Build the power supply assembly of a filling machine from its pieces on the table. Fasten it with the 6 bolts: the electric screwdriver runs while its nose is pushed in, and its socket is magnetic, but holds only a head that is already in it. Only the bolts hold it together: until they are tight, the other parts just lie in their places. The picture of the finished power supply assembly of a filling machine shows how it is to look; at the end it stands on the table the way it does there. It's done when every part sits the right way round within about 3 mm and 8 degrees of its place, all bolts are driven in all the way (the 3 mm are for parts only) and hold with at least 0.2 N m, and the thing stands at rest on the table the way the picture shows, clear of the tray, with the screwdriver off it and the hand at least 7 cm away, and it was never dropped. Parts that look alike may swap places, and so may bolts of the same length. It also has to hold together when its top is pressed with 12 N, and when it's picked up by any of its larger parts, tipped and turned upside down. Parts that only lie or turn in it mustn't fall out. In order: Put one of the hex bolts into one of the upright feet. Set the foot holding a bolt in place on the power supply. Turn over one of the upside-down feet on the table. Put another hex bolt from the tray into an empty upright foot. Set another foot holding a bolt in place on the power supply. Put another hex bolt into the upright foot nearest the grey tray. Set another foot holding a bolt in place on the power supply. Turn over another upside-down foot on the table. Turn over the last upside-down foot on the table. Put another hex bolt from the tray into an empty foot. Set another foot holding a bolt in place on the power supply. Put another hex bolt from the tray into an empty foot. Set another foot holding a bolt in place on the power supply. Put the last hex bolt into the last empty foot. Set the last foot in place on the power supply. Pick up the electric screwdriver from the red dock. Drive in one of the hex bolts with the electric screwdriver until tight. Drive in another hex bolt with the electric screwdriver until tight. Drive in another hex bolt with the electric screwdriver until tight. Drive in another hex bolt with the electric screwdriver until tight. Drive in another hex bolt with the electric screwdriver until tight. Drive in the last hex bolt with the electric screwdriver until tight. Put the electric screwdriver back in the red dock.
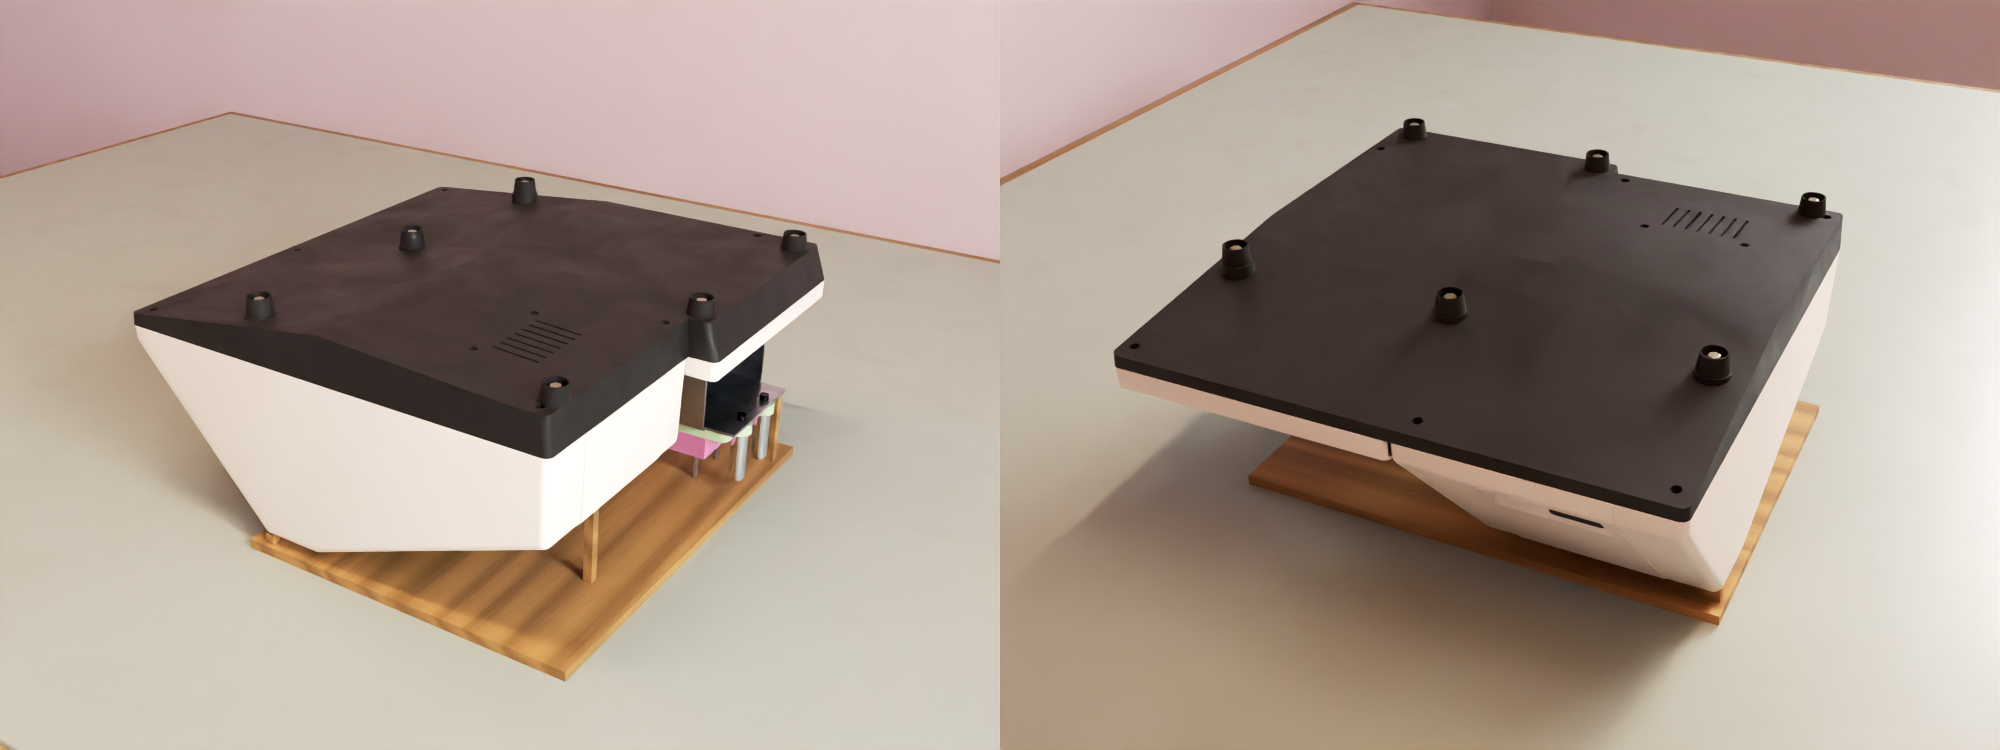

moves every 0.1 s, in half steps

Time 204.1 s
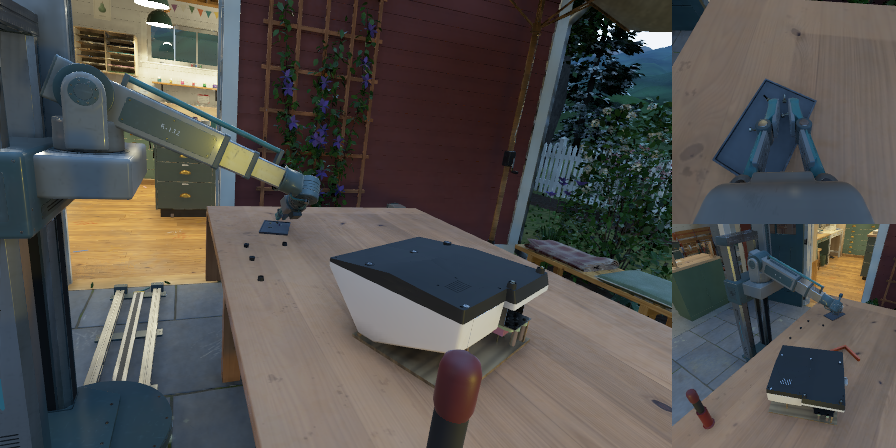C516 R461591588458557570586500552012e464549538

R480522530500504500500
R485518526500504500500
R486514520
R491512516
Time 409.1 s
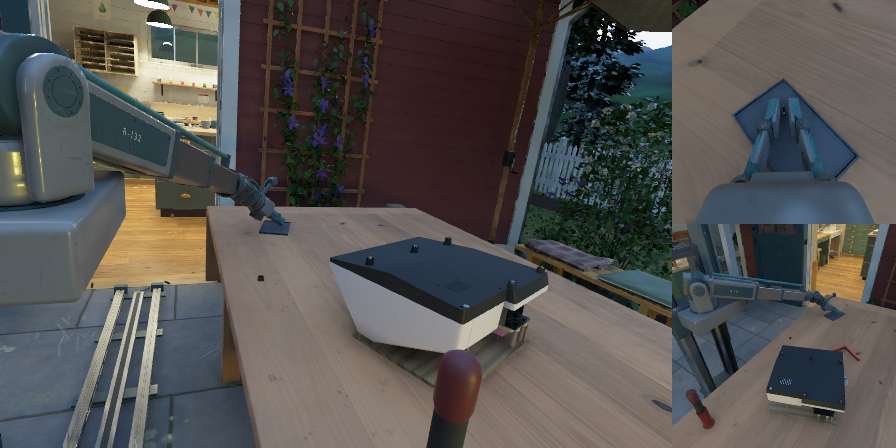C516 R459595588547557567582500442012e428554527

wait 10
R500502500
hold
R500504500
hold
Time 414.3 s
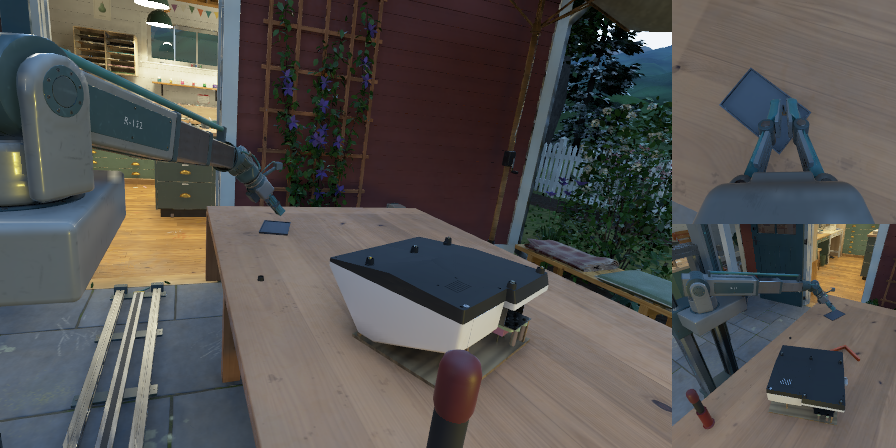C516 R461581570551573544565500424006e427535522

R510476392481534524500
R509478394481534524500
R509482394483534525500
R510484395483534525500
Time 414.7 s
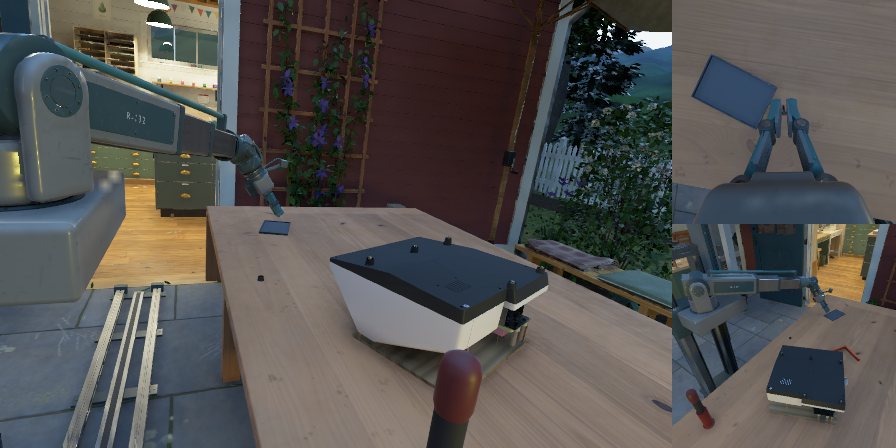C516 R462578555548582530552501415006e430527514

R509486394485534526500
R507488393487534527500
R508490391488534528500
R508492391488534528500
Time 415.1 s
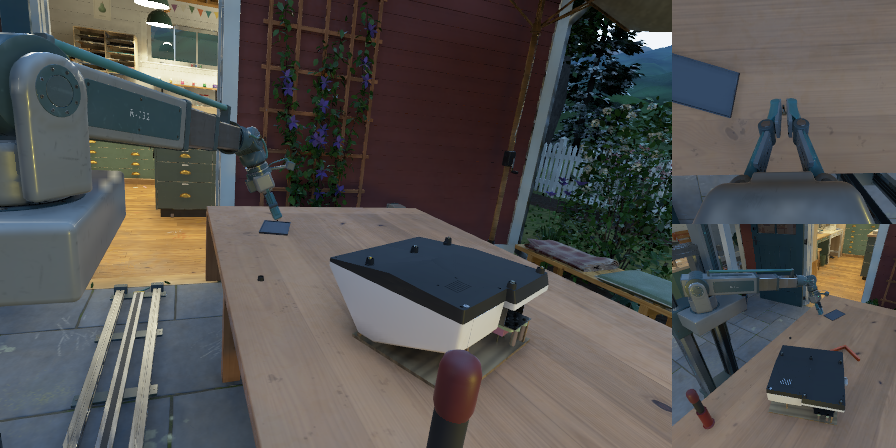C516 R463576536538591514533501406006e435521506

R508496391491532527500
R507498393493532528500
R507498393493532528500
R509496394495534529500
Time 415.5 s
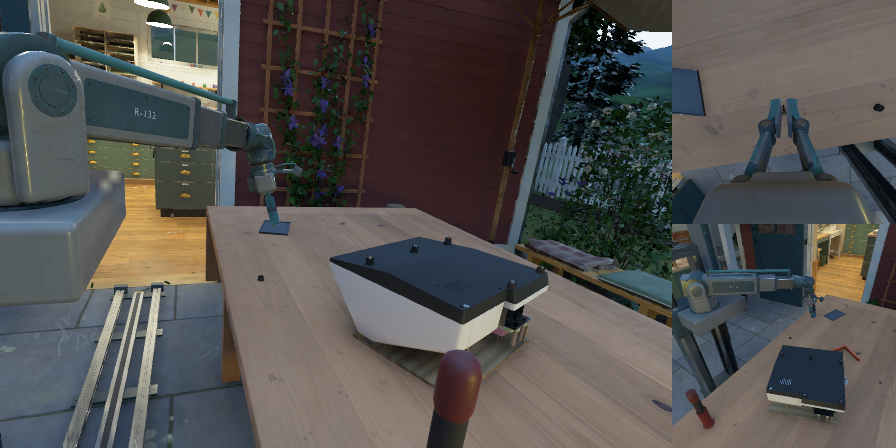C516 R464575519525597505516500401006e442518495

R508496396495534529500
R508498396496534530500
R508498396499532530500
R506500395501532531500
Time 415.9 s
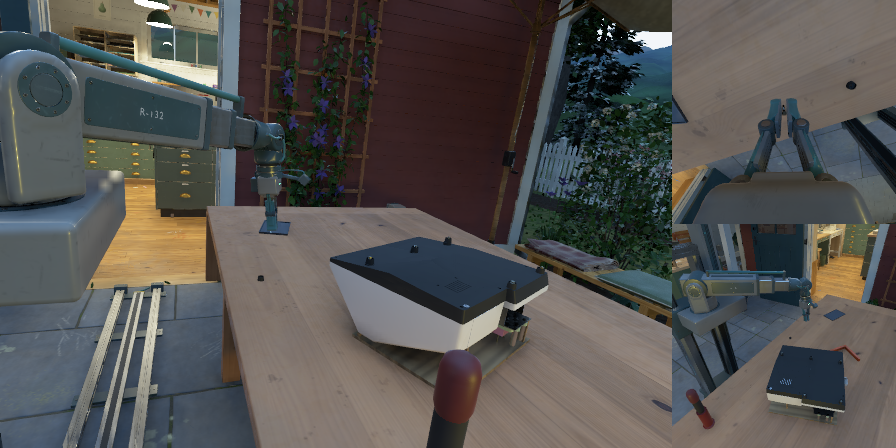C516 R466575502510600500498500400006e450516482

R506502395502532529500
R505506396502534529500
R504512398504534528500
R502518402504532528500
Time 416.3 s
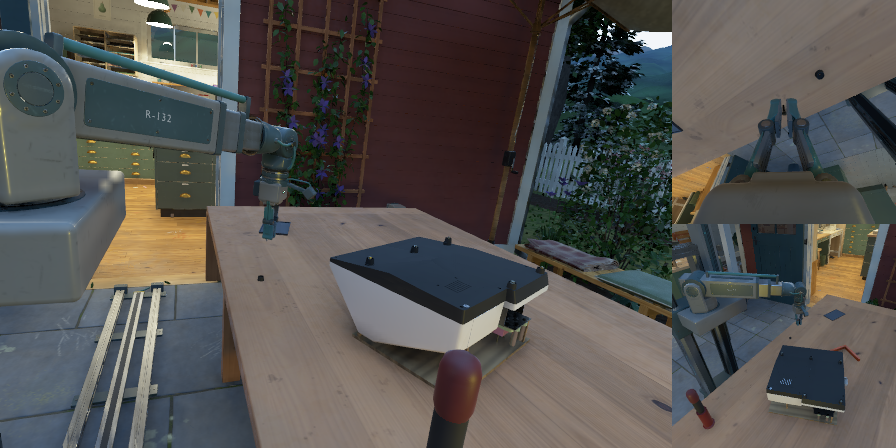C516 R466576486494600502479500402006e457516466

R503524411505530526500
R503528423506526522500
R504532438505524519500
R503534451504520516500
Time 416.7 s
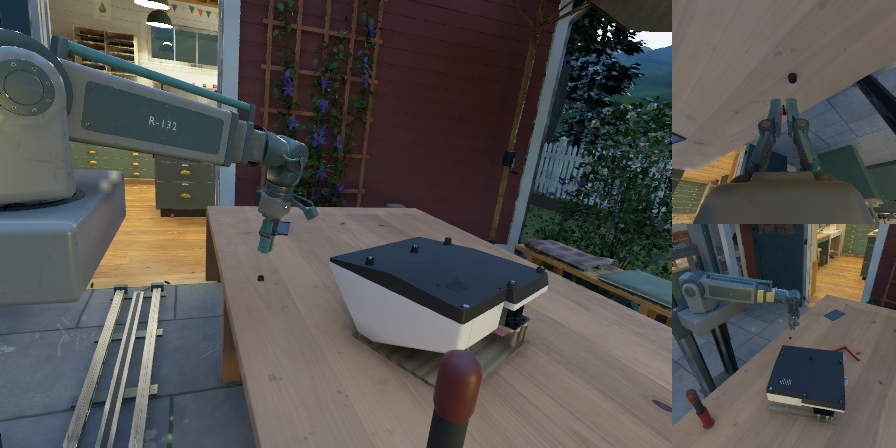C516 R467580475483598506467500406006e462520452

R504532465505516512500
R503530479504512509500
R502522489503508506500
R500516496
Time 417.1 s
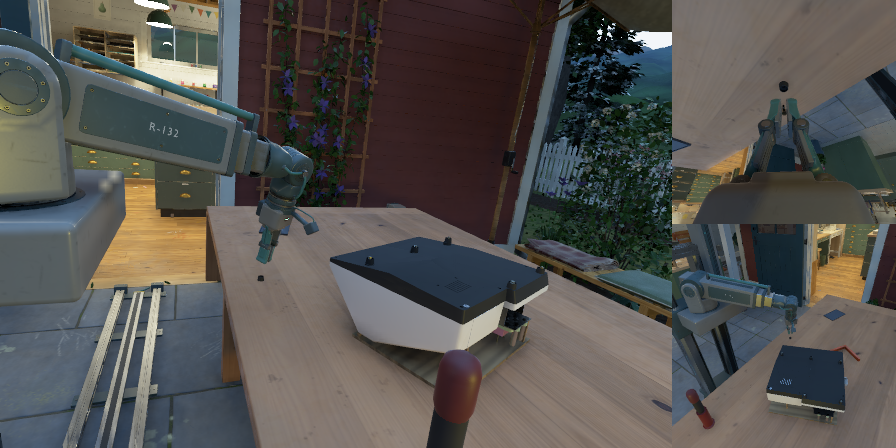C516 R467585471477597510459500409006e465524446

hold
hold
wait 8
R500502500
R500510500
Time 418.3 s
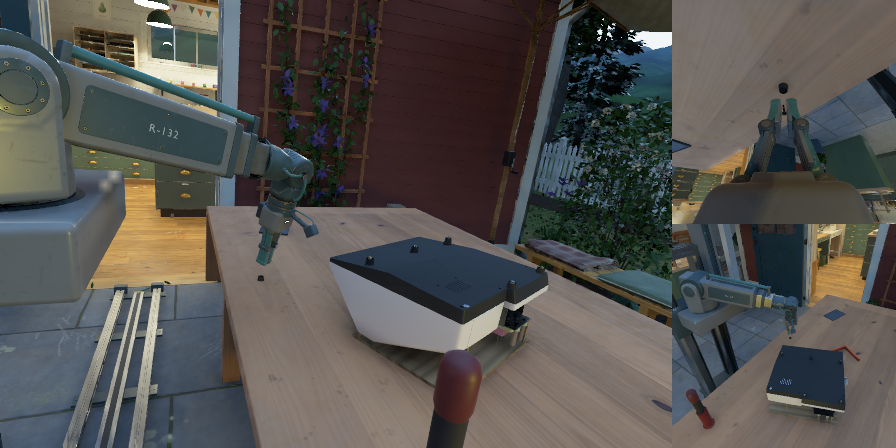C516 R467586470477597510459500409006e465525446

R502518501
R502526501
R502530501
R500530500
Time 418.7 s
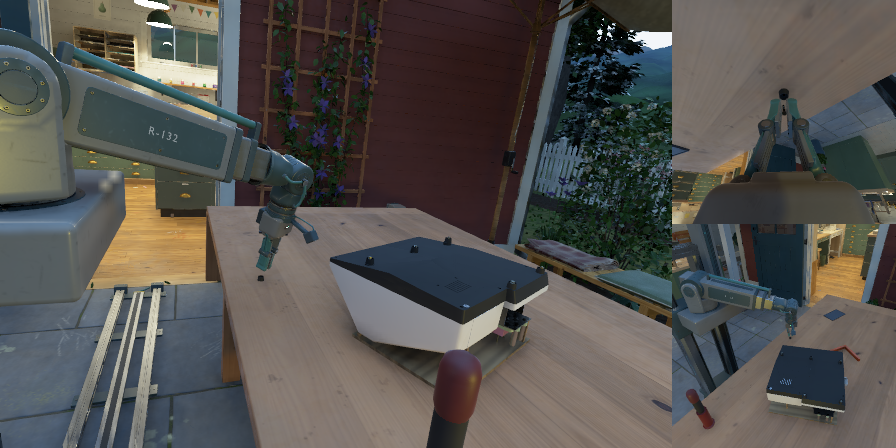C516 R467590471477597510459500409006e465528446

R500526500
R500520500
R500516500
R500512500
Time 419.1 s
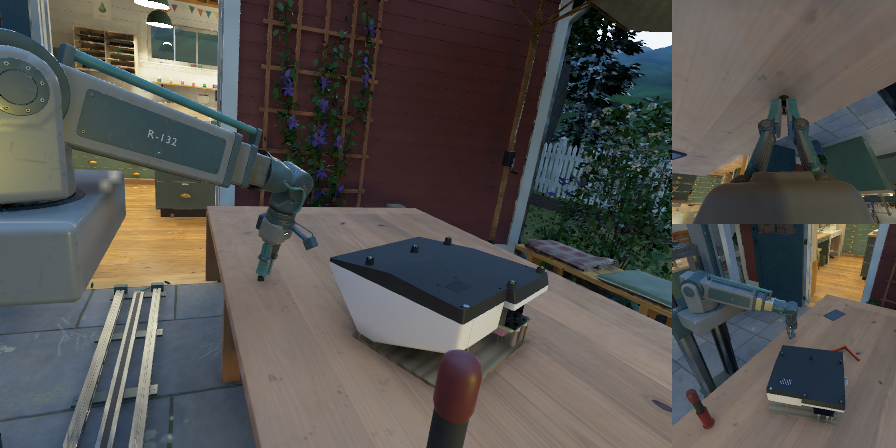C516 R467593471477597510459500409006e466531446

R500508500
hold
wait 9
R501502498
hold
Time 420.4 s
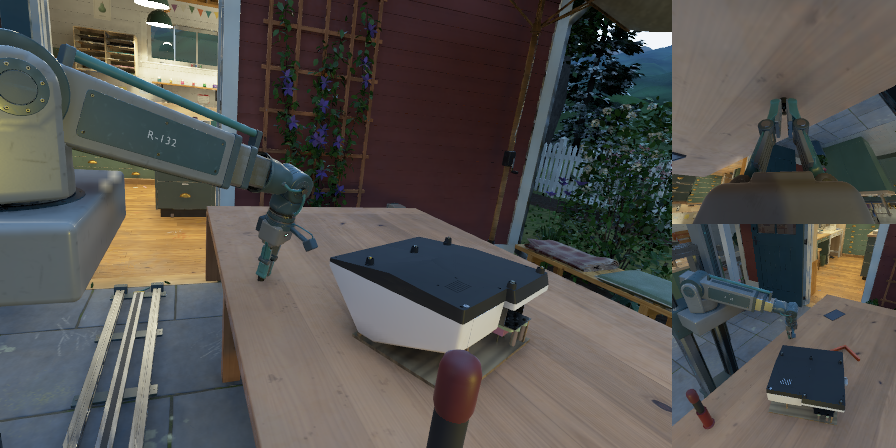C516 R467594470477597510459500409006e466532446

R501504498
hold
R501504498
hold
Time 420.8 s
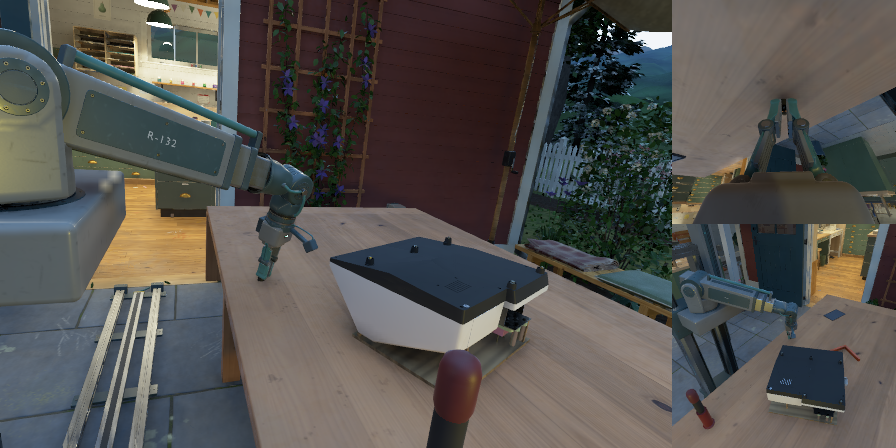C516 R467595470477597510459500409006e466532446

R500504500
hold
R497504501
hold
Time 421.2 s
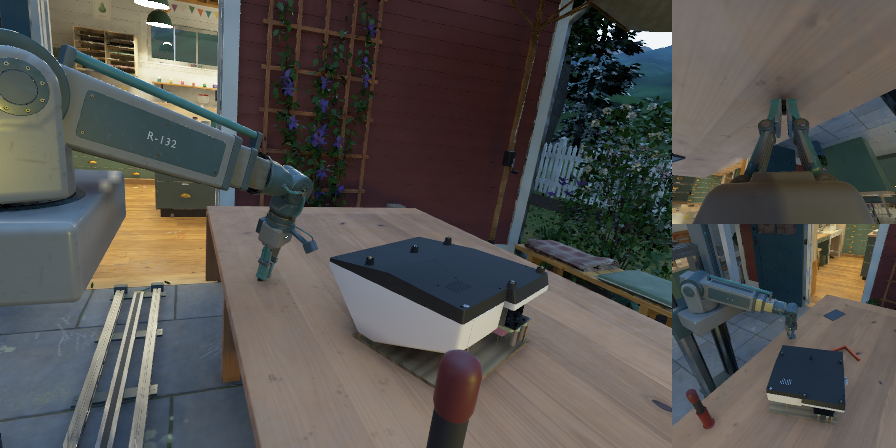C516 R467595470477597510459500409006e466533446

R498502499
R499502497
R501504498
R503504499
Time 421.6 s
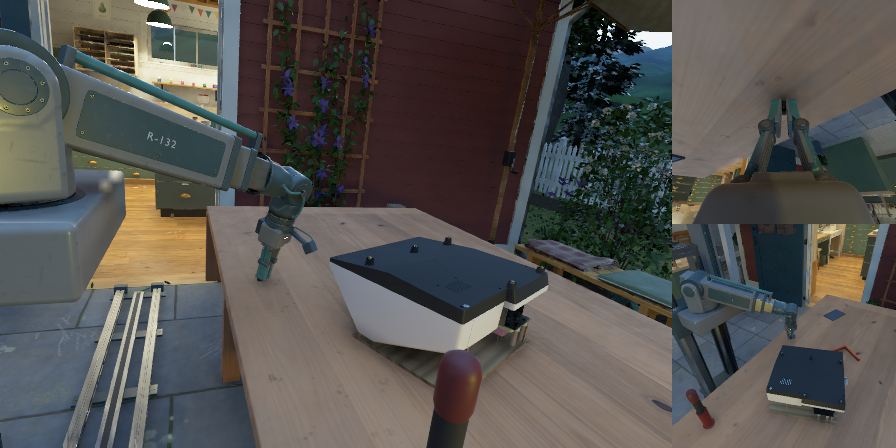C516 R467595470477597511459500409006e465533446

hold
R503504502
R502502501
hold
hold
hold
hold
R500504500
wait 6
R500502500
hold
R500500500
hold
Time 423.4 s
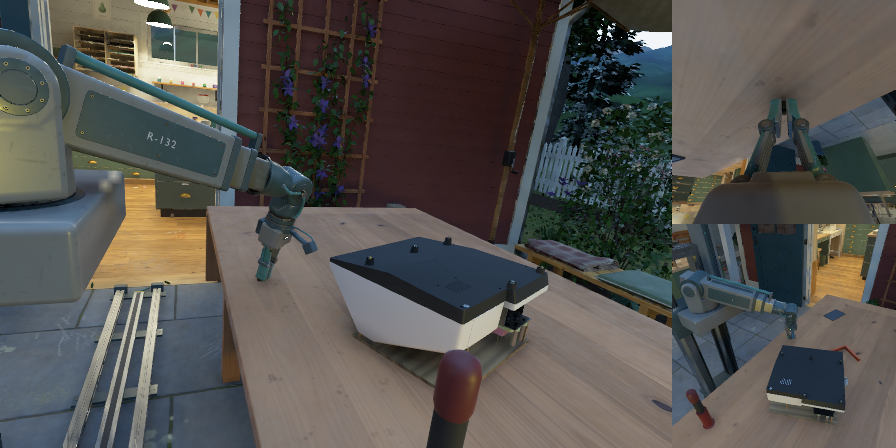C516 R467595470477597511459500409006e466533446

R500500500500502500520
hold
hold
R500500500498500496500
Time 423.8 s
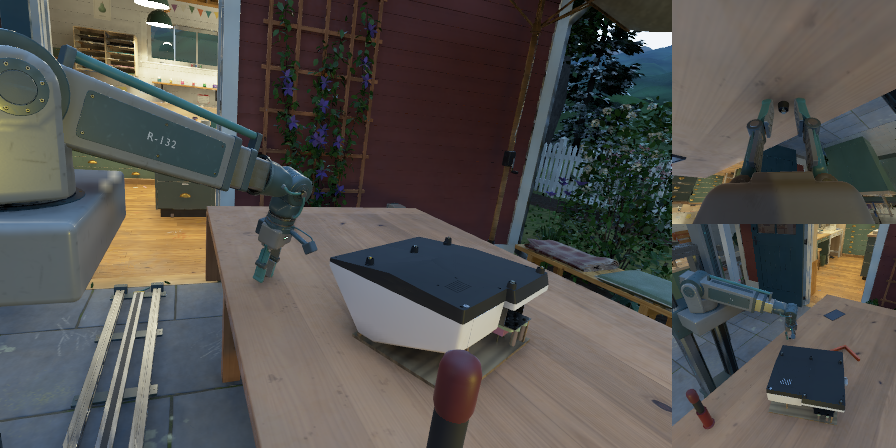C516 R467596470477597511458500409026e466533446

R500500500496500491500
R499500502493500484500
R499500502490500478500
R498500503487500471500
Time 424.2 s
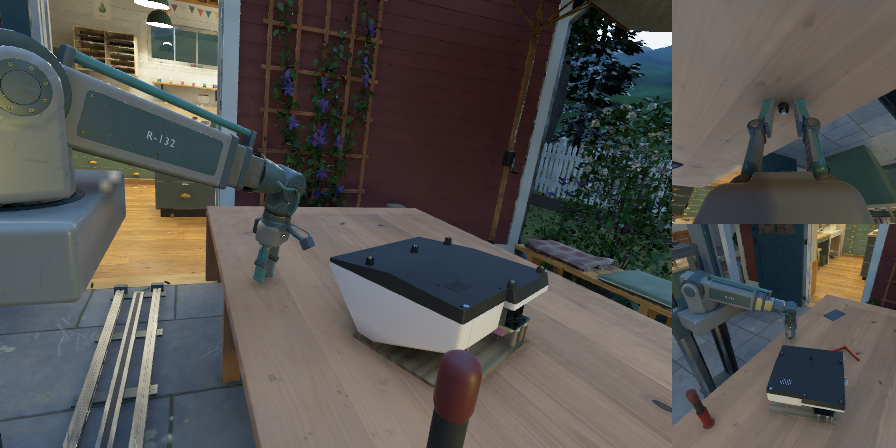C516 R467596470485599507458500409026e462532447

R496500502485500466500
R495500501483500462500
R495500504482500459500
R495500504484500460500
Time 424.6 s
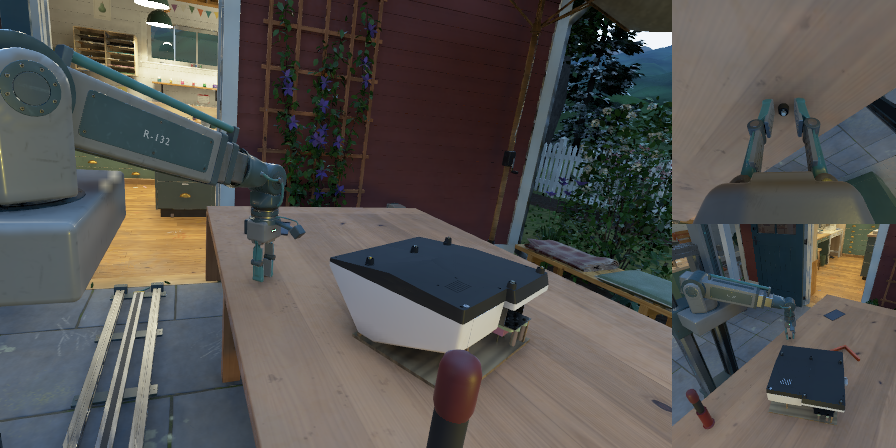C516 R467596470506600497458500409026e453531451

R497500505484500463500
R496500502487500467500
R496500502487500471500
R496500502489500475500
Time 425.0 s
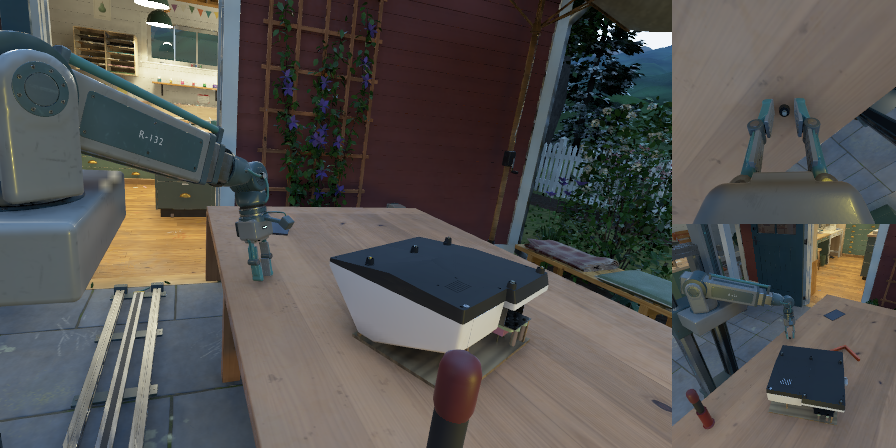C516 R466596471523597490458500409026e444532455

R496502502490500478500
R496502502492500482500
R497502501494500487500
R499502502496500491500
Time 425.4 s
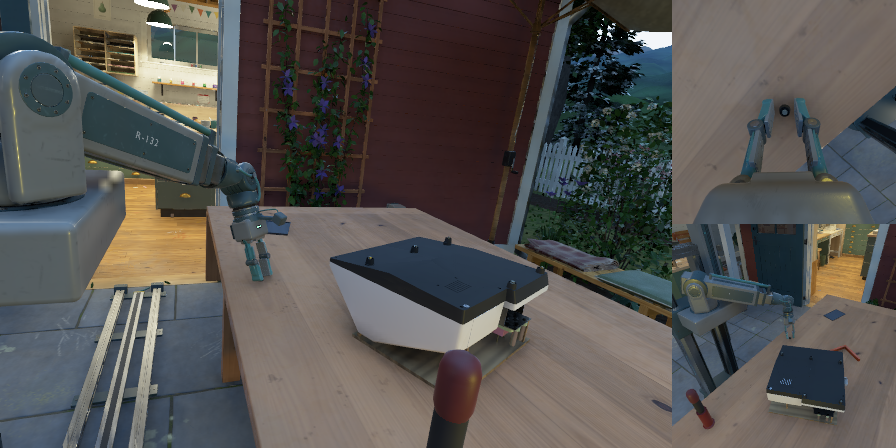C516 R466596471532593485458500409026e439534458

R500502500
R500500500498500496500
hold
R500500500
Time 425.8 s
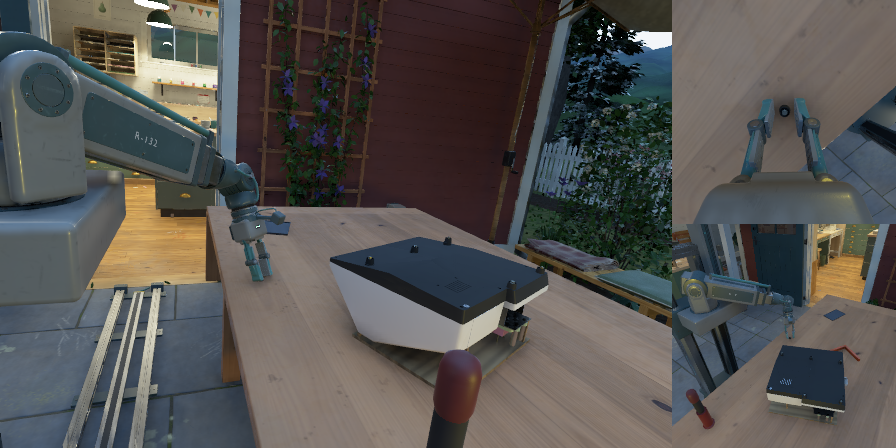C516 R466596471534593484458500409026e438535459

hold
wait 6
R500500500500500500485
hold
hold
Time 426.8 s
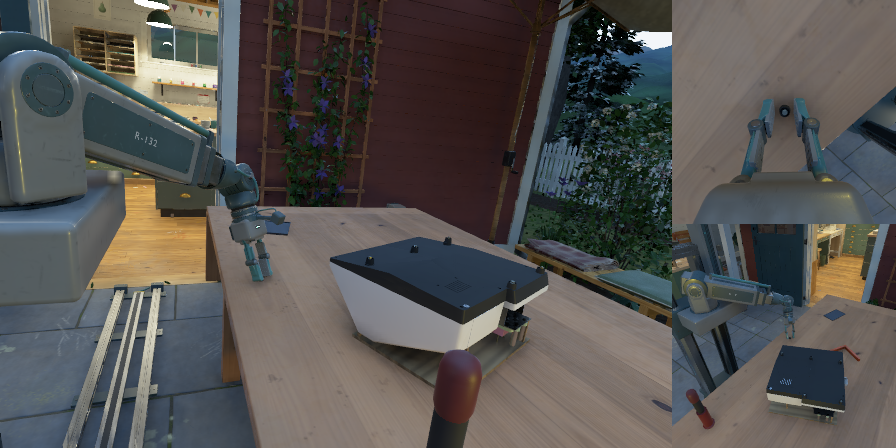C516 R466596471534593484458500409021e437535459

hold
hold
hold
R500494500500500500495
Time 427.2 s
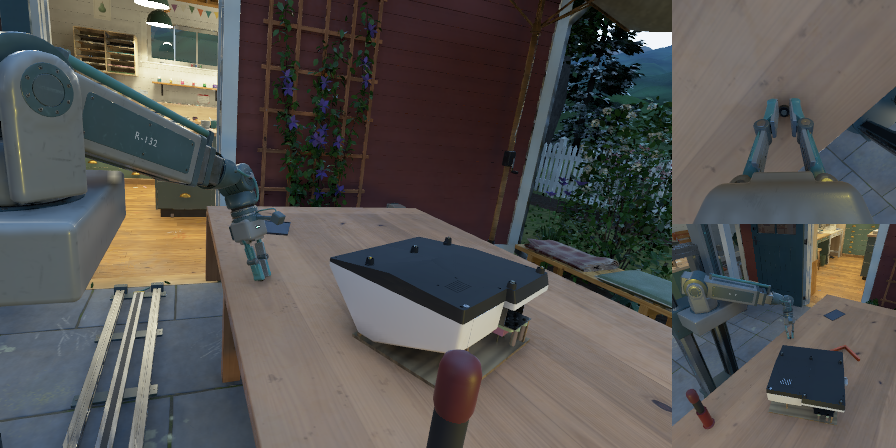C516 R466596471534593484458500409015e437535459

R500482500
R500476500
R500476500
R500484500
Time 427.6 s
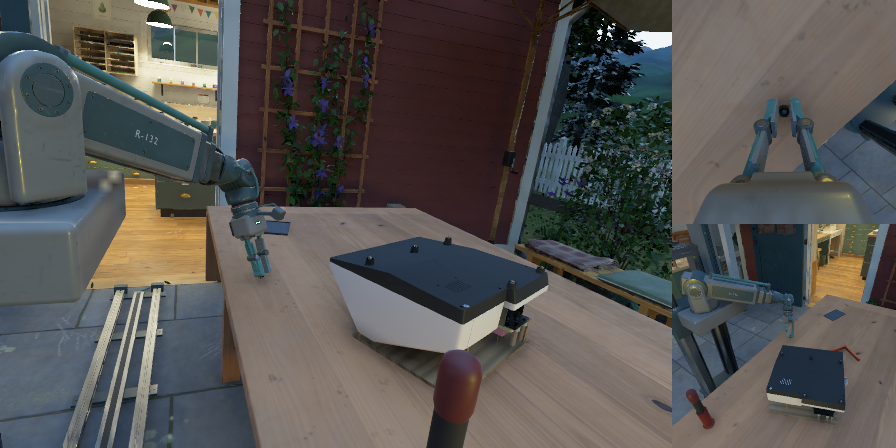C516 R465593471534593484458500409015e437533459

hold
hold
R500498500
hold
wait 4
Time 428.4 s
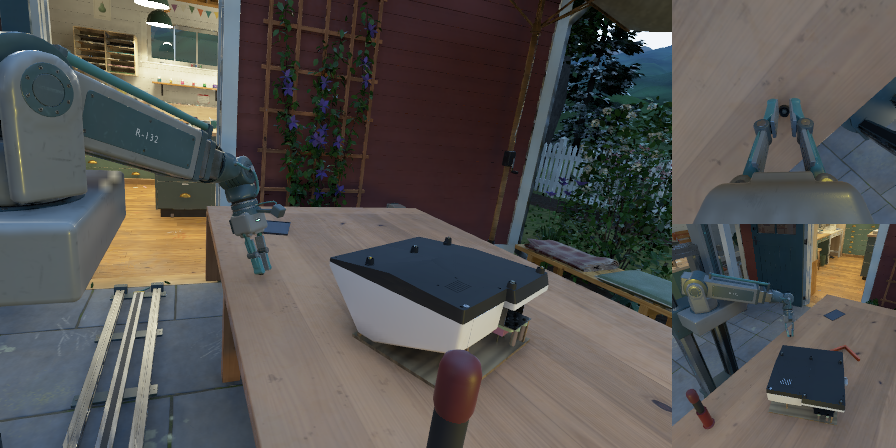C516 R465592471534593484458500409015e437532459

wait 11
R501496498
R501486498
R506470497501502503500
R513452494
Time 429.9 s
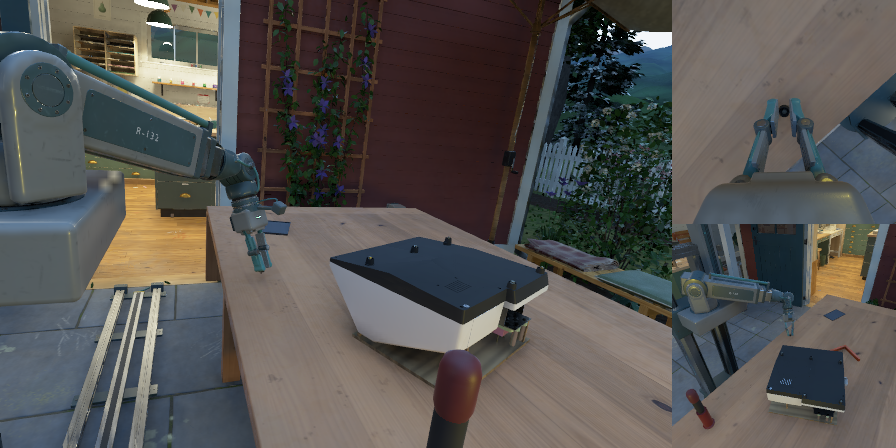C516 R466589471534593484458500409015e438530458

R525434489502504504500
R536418482502504504500
R551406472502506504500
R563402460502506504500
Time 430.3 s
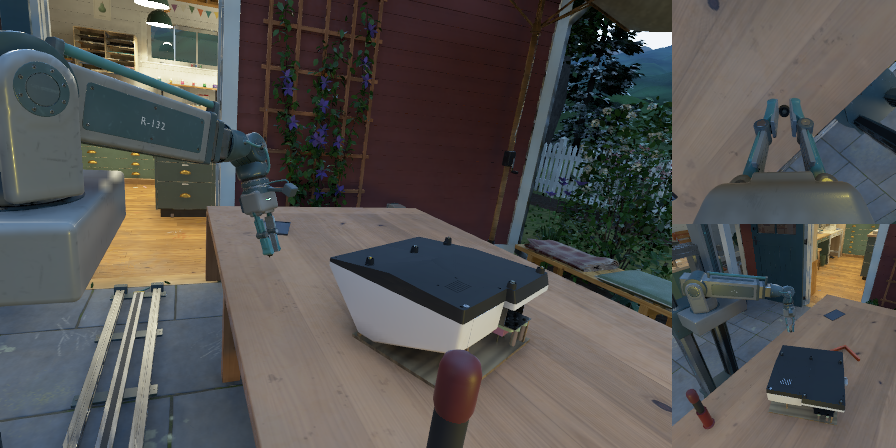C516 R472576468531594485456500410015e443520456

R573402450502508504500
R577406443
R580412438501508503500
R584420431
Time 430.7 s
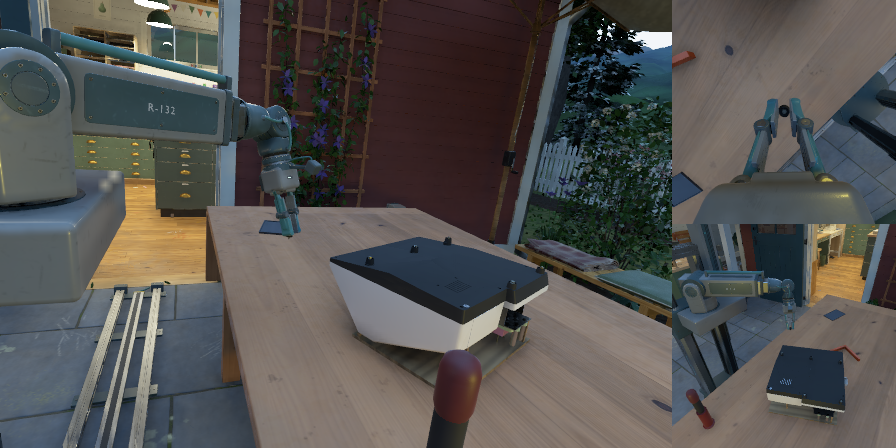C516 R482563461529595485453501412015e453508448

R590428425499508502500
R591436419500508500500
R593442416500508500500
R592446410500508500500
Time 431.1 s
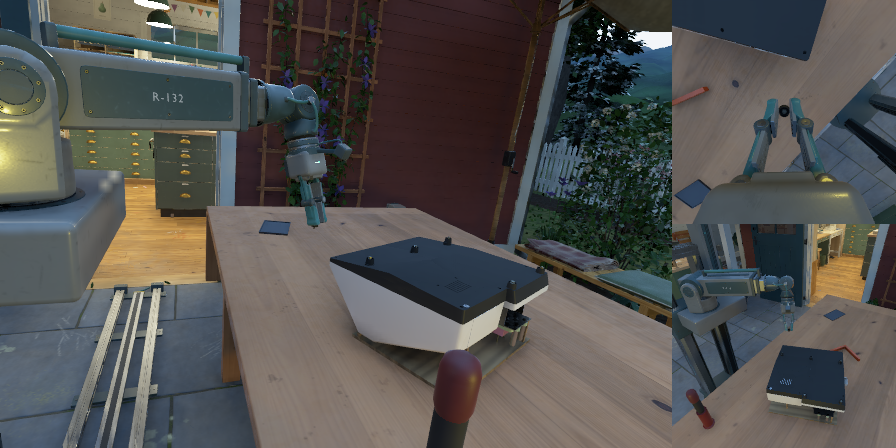C516 R498551447527595484449500414015e465499439

R594452407
R593460404498506499500
R594470402498506499500
R592478401498508496500
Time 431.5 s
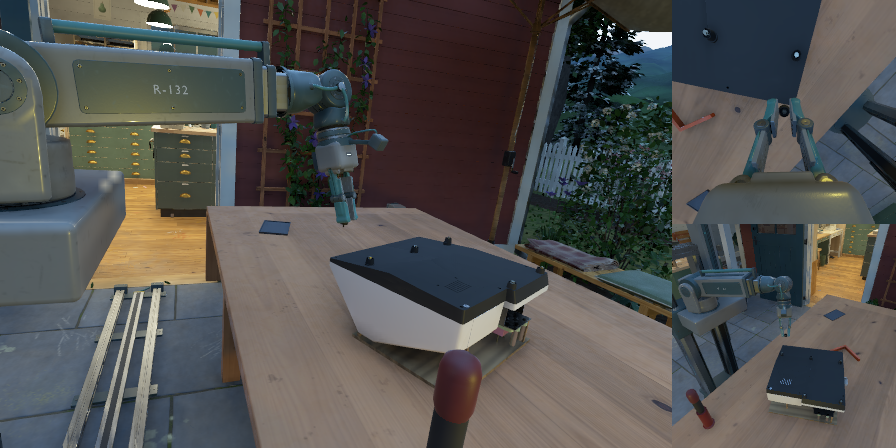C516 R513545432526595484446500416015e477493428

R592486401498508496500
R593490399498508496500
R593494399498508496500
R592500401498508496500
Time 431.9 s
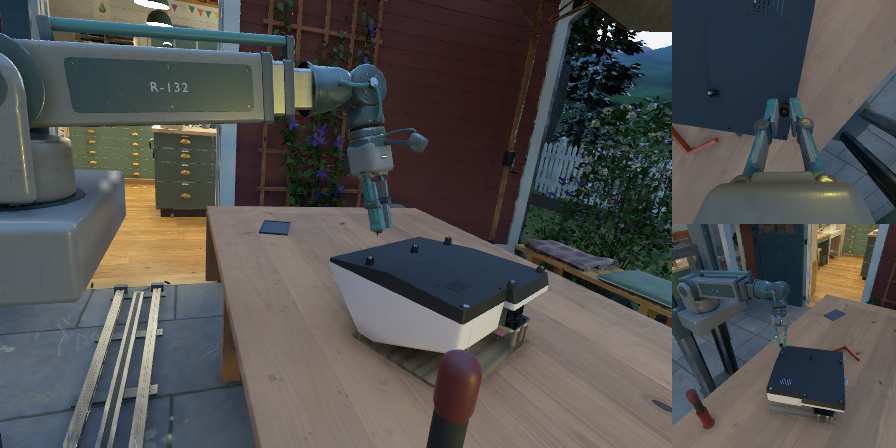C516 R527544416526595482442501419014e489492417

R590508402498508496500
R590516402496506495500
R586522404496506495500
R580528410496506495500
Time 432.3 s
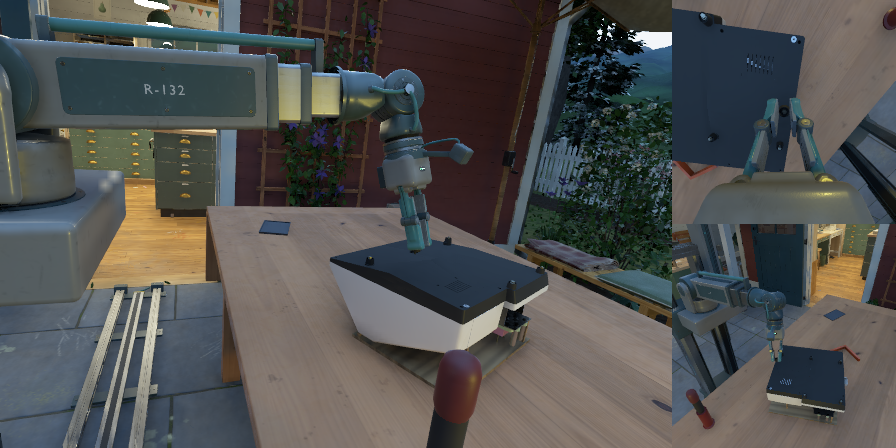C516 R541546401528594479439501421014e501494406

R570530420
R559532430498506496500
R547532444498504496500
R536530458
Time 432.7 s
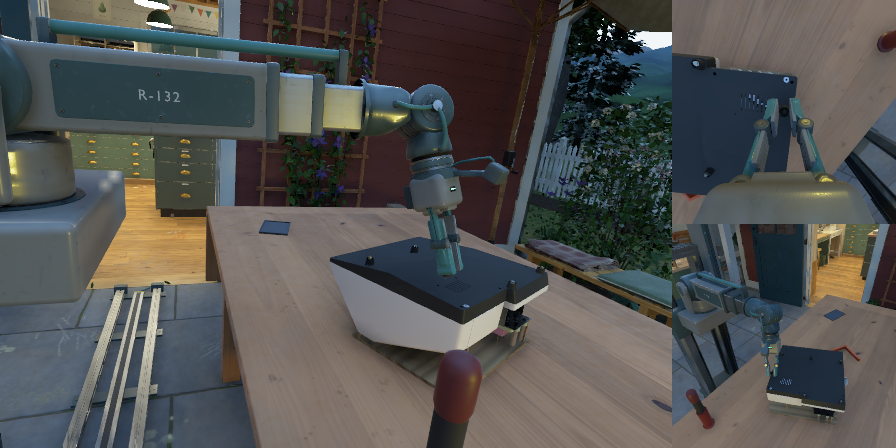C516 R551551390529593478437501422014e510498397

R523528472497502498500
R515522483498502499500
R508516491
hold
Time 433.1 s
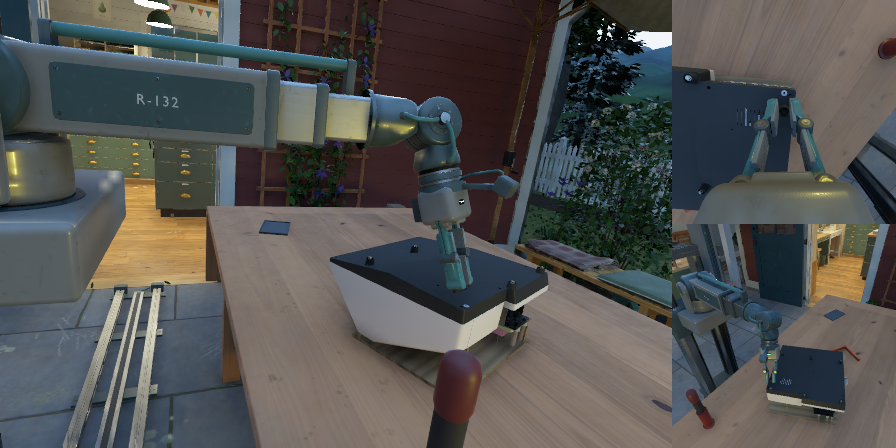C516 R553554387529593477436500423014e512501395

hold
hold
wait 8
R507502495
R516506488
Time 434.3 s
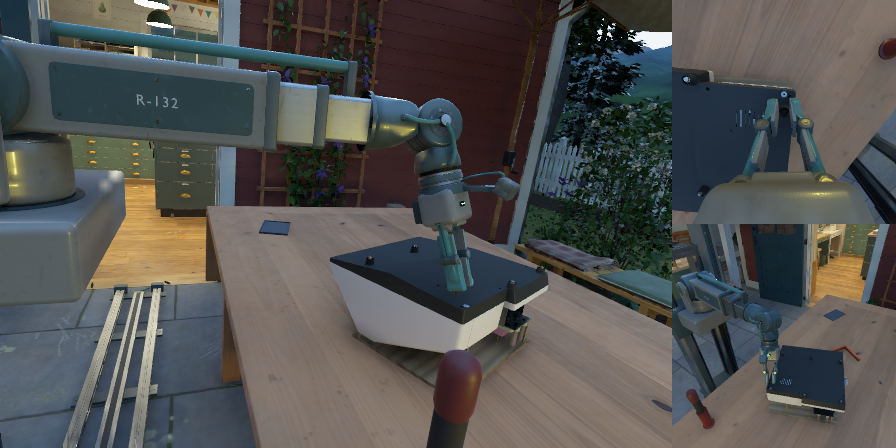C516 R554555387529593477436500423014e513502395

R522508485
R522508485
R519508488
R512508491
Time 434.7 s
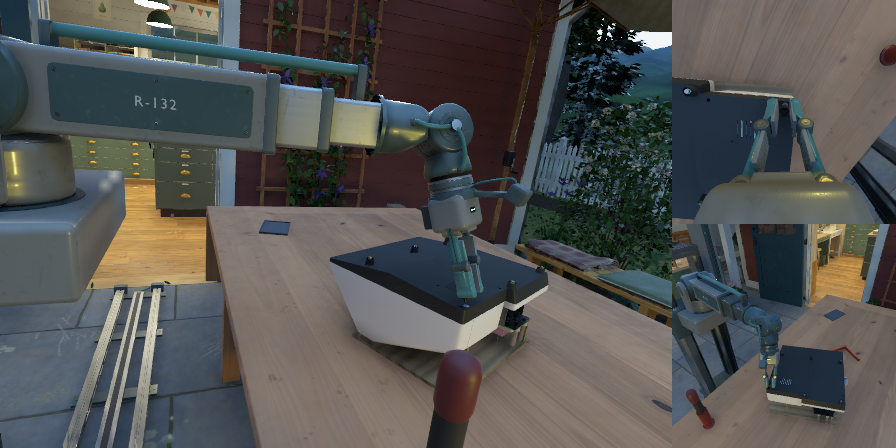C516 R557556384529593477436500423014e516503393

R508508493
hold
R501504498
hold
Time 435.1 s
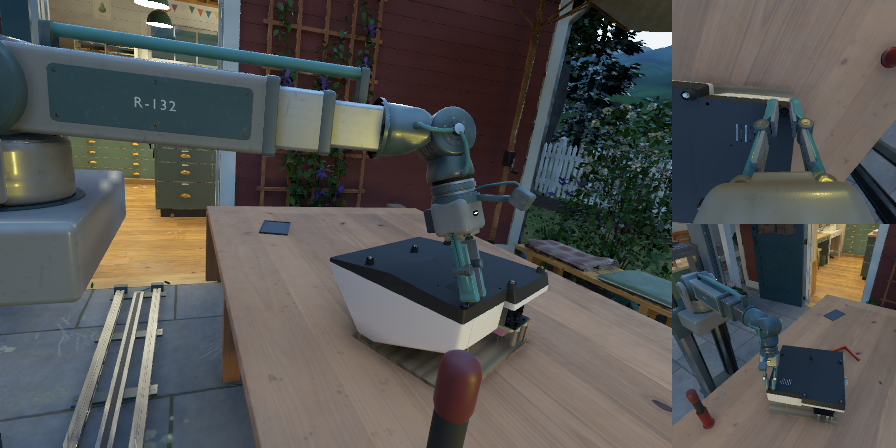C516 R558557384529593477436500423014e517504392

hold
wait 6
R500502500
R500506500
R500508500
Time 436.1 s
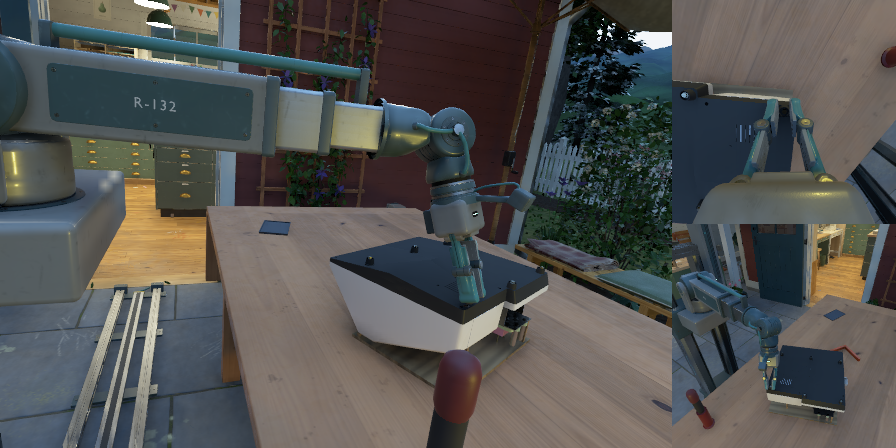C516 R558558384529593477436500423014e517504392

R500510500
hold
R499504497
hold
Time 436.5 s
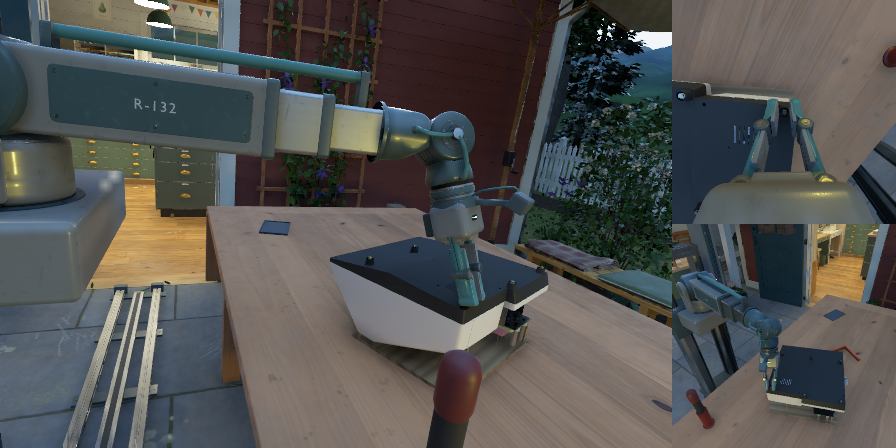C516 R558559384529593477436500423014e517505392

hold
R498500499
R498500499
hold
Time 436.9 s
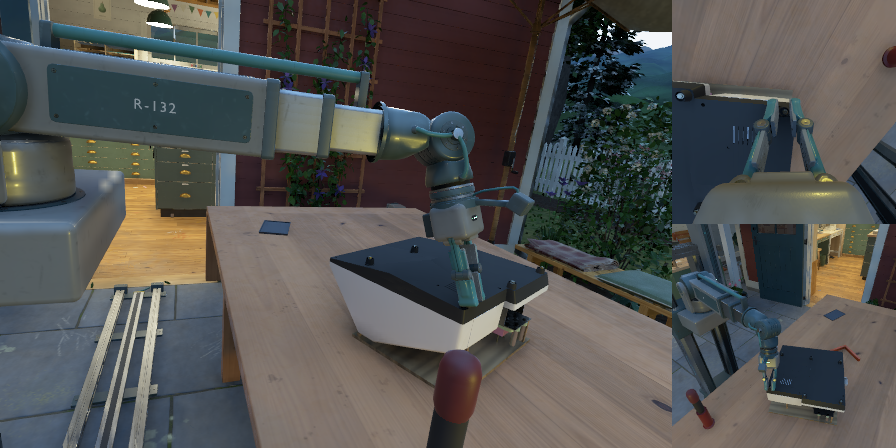C516 R557559384529593477436500423014e516505392

R498500499
hold
hold
hold
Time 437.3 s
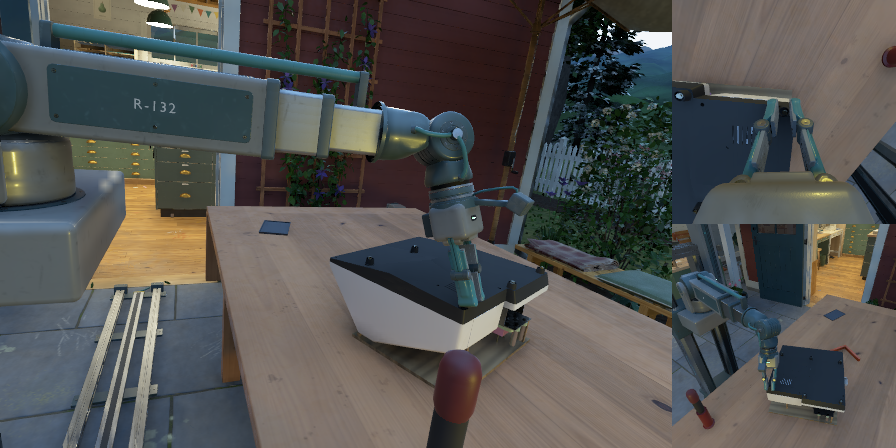C516 R557559383529593477436500423014e516505392

hold
hold
hold
hold
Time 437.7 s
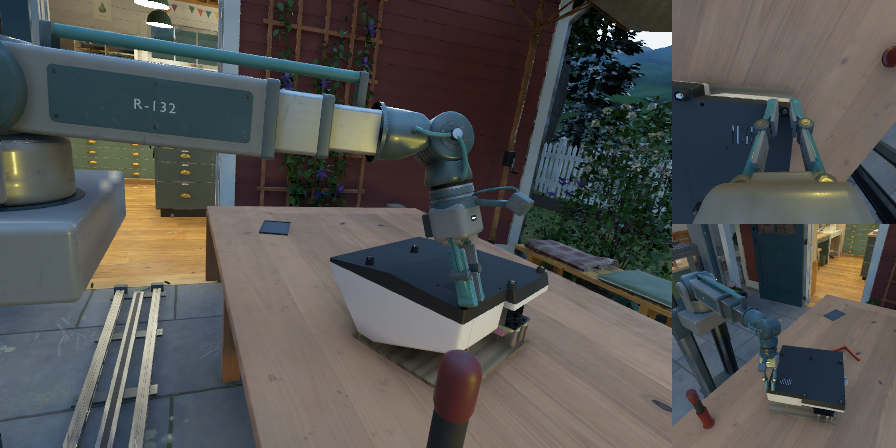C516 R557559383529593477436500423014e516505392

hold
hold
R498500499
R497500498
hold
